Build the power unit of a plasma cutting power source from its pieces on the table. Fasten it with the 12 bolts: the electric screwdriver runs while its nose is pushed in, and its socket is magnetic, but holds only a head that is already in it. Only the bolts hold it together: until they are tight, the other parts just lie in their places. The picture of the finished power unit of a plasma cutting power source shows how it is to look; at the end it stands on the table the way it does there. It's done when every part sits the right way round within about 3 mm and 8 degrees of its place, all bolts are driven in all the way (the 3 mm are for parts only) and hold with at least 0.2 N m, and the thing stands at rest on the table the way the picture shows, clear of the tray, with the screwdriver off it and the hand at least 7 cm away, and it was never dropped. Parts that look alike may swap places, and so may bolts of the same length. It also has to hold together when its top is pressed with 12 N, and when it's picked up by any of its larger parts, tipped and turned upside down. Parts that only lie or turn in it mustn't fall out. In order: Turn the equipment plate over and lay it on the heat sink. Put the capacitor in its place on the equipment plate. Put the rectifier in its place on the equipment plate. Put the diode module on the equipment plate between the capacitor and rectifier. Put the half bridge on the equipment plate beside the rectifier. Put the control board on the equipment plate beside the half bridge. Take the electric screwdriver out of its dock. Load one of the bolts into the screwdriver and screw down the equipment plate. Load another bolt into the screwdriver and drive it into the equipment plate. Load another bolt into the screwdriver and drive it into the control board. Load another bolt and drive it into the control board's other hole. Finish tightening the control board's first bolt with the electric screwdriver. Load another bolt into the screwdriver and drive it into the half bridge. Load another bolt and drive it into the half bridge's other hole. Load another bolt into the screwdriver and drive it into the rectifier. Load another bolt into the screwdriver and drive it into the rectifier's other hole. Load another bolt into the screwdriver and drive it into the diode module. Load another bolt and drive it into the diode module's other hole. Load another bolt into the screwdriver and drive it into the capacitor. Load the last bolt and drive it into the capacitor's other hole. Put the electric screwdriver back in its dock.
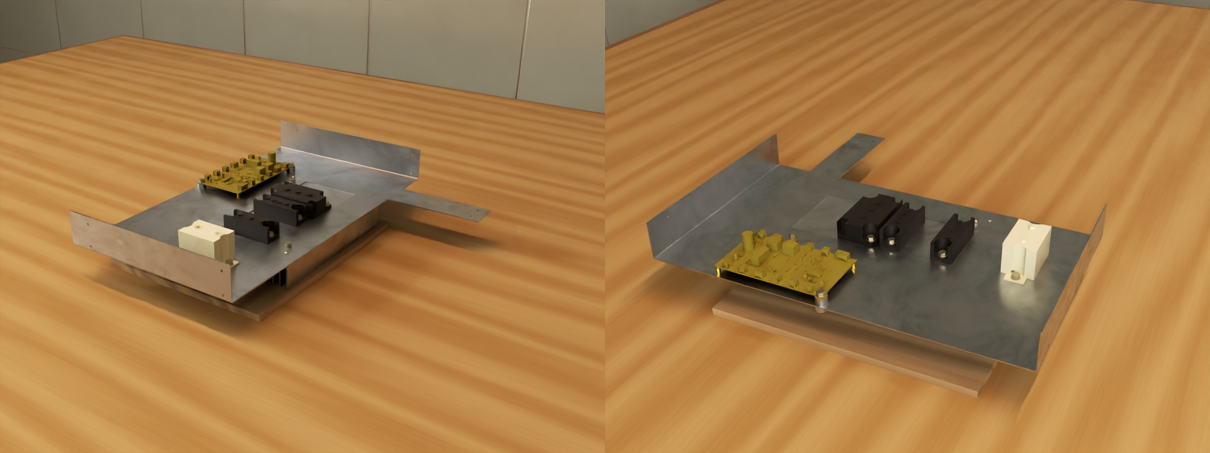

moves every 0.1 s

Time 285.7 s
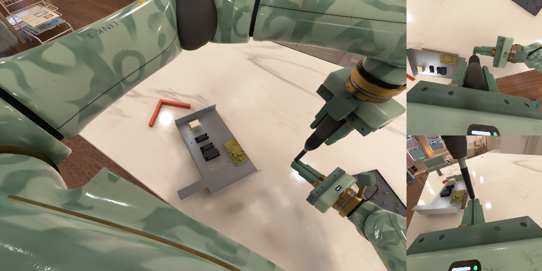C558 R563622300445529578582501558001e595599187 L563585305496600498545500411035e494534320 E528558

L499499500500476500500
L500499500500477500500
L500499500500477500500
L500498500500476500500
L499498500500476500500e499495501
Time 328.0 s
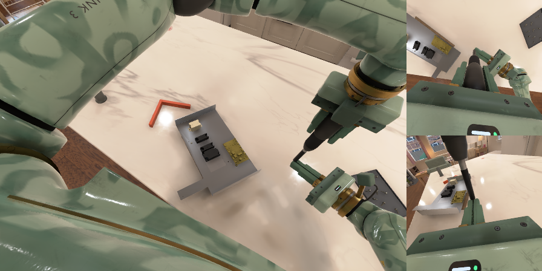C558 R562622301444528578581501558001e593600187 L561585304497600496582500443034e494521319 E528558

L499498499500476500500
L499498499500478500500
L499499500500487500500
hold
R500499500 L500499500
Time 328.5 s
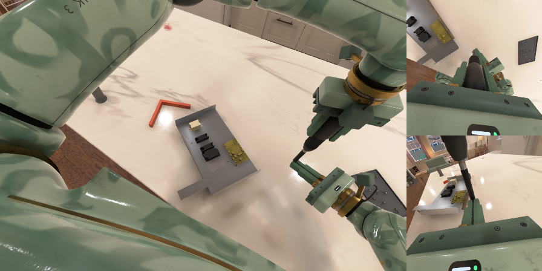C558 R562622301444528578581501558001e593600187 L561585303499600496595500470034e494518318 E528558

hold
hold
hold
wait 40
R499500500500500500514
R499500500500500500508
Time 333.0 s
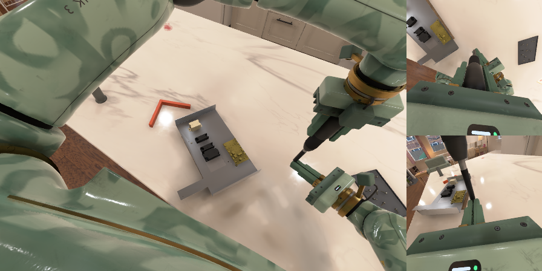C558 R562622301444529578581501558010e593600187 L561585304499600496595500470034e494518318 E528558

hold
R500499499
hold
L499495500
L497492500
R501499498 L494489500500503500500
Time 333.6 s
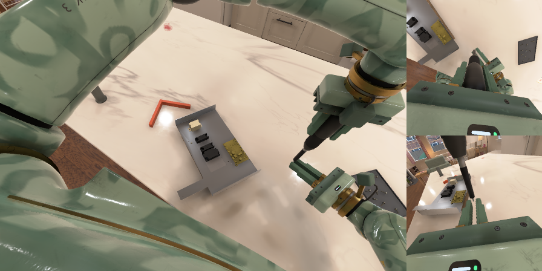C558 R562622301444529578581501558009e593600187 L560584304499600496595500470034e493517318 E528558

R503499496501500499500 L486489501500507500500
R506498493502498496500 L473492505500512500500
R510498491503495490500 L462498508500517501500
R515499492507492481500 L456504509499521501500
R519500494511488472500 L453509509499524501500
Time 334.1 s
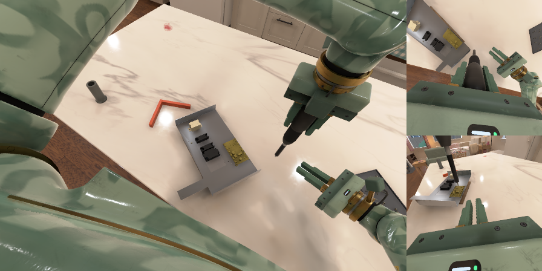C558 R567622297444533576576484563009e596598185 L545582307498600496584500446034e480516327 E528558

R521502496513483465500 L453513509500524501500
R524503496515480462500 L453517509500523501500
R524503496516478462500 L454520509500521501500
R522503496515476464500e512495511 L461522507500517501500
R522504496515473465500 L472524504500513501500
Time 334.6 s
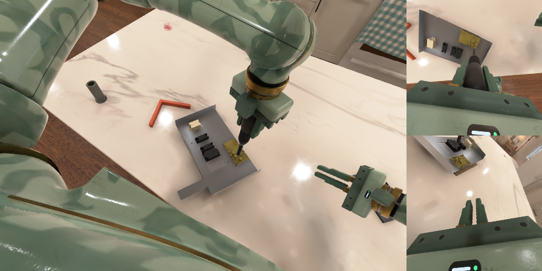C558 R580624294446552566518430569009e603593189 L523592313496600498557500417034e458524336 E528558

R523504496515472466500 L484523502500508501500
R524504496516470467500 L493519500
R523505496515468469500 L498514499
R522505496514467471500 L500508500
R523506496514466472500 L500503500
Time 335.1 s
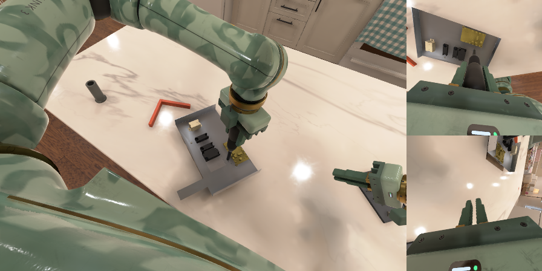C558 R594627292448567552440427534009e609588197 L518601314495600498551501414034e455531337 E528558

R524507496514465474500
R524508496513463476500 L500499499
R524508496513461477500
R524508496512461479500e500497522
R523509496511460481500
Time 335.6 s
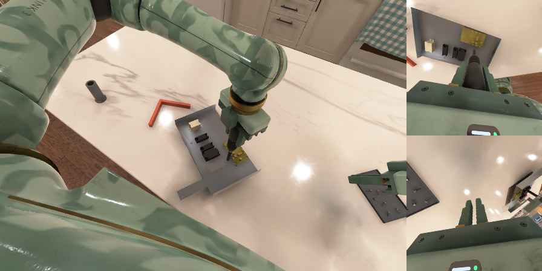C558 R609632291450580534415462463009e611586207 L519602313495600498551501414034e455531337 E528558

R523509496511458483500
R523510496510458485500
R524510496509457486500
R525511496509455488500
R523512496508457490500
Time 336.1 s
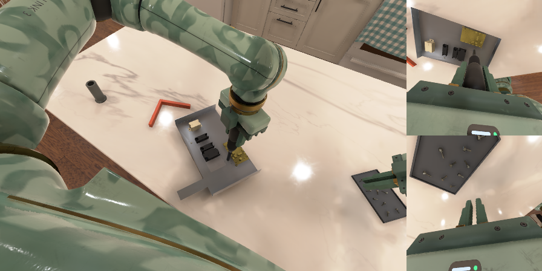C558 R622637291454588509467493406009e610583221 L519602314495600498551501414034e455531337 E528558

R520513497506463493500
R517513497504470494500
R511513498502481496500
R505512498501491498500
R501509499501497499500
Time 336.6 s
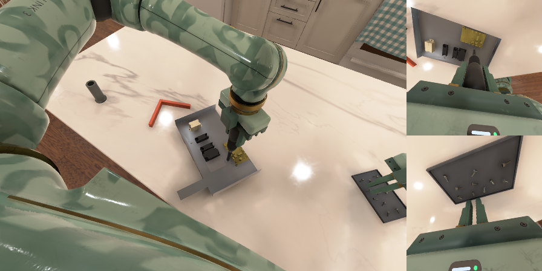C558 R629644290460592495514500401009e608581231 L519602314495600498551501414034e455531337 E528558

R500505500
R500502500
hold
hold
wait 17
L501498500
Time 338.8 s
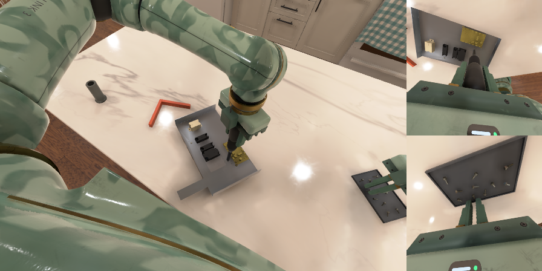C558 R629645290461592495514501401009e608581231 L519602314495600498551501414034e455531337 E528558

L501499500
L501501500
L500502499
L499502499
hold
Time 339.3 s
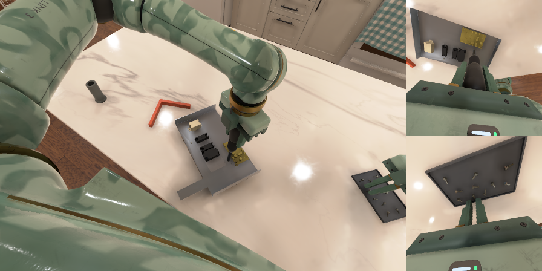C558 R629645290461592495514501401009e608581231 L519603314495600498551501414034e456532337 E528558

L500500499
L500500499
L500500500
L499500500
L499501500
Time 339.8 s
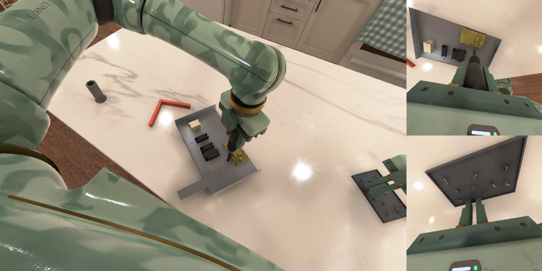C558 R629645290461592495514501401009e608581231 L519604314495600498551501414034e456533337 E528558

L500501499
L500500499
L500500500
L500500500
L500500499
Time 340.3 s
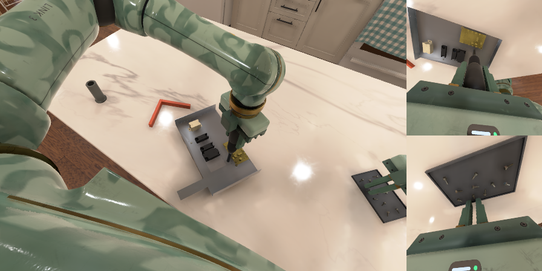C558 R629645290461592495514501401009e608581231 L519605314495600498551501414034e456533337 E528558

L499500499
L499501500
hold
hold
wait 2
L499500499
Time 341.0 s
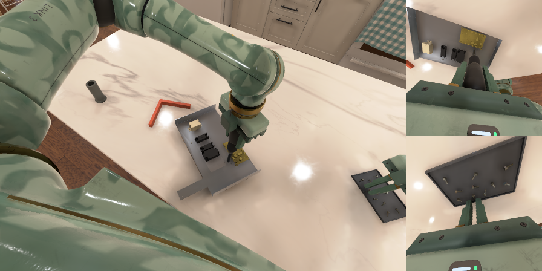C558 R629645290461592495514501401009e608581231 L519605314496600498551501414034e456534337 E528558

hold
hold
hold
Le506482498
hold
hold
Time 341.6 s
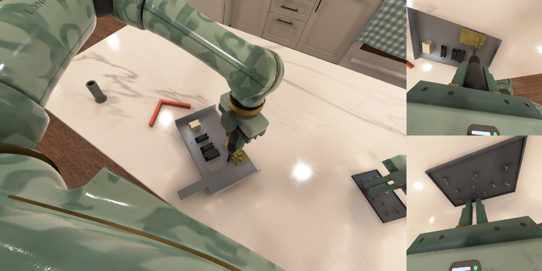C558 R629645290461592495514501401009e608581231 L519605314496600498551501414034e457529337 E528558

hold
hold
hold
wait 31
L500501500
L500502500
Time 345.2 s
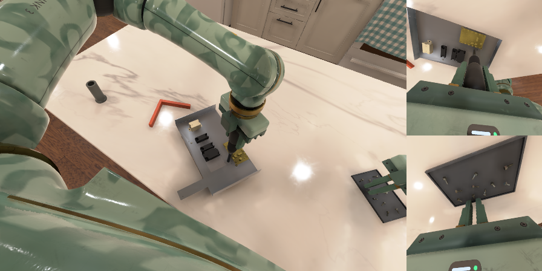C558 R629645290461592495514501401009e608581231 L519605314495600498551501414034e457529337 E528558

hold
L499502500
hold
L499502500
hold
L499503500
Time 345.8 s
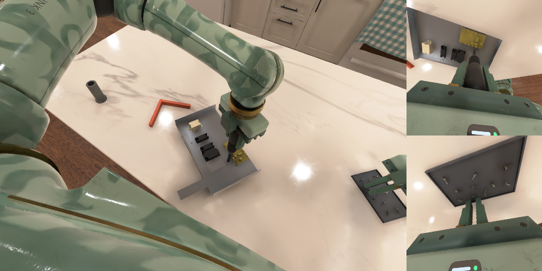C558 R629645290461592495514501401009e608581231 L519606314496600498551501414034e457530337 E528558

hold
hold
hold
hold
hold
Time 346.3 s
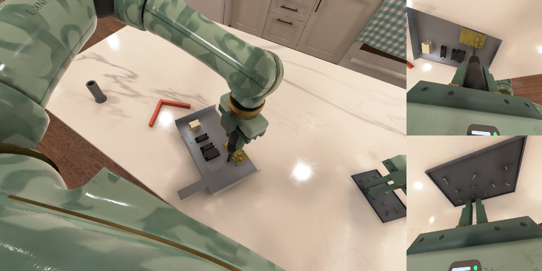C558 R629645290461592495514501401009e608581231 L519606314496600498551501414034e457530337 E528558

hold
hold
hold
Le504493499
hold
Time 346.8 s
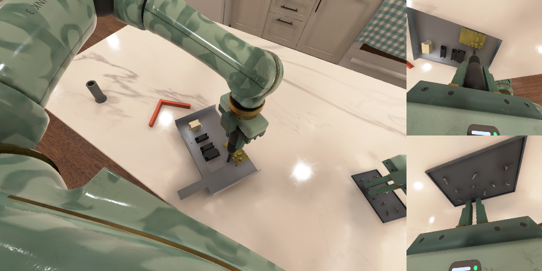C558 R629645290461592495514501401009e608581231 L519606314496600498551500414034e457528336 E528558

R499500499 L500502499
R499500499
R499501498500501499500 L499502500
R499503498
R499504499
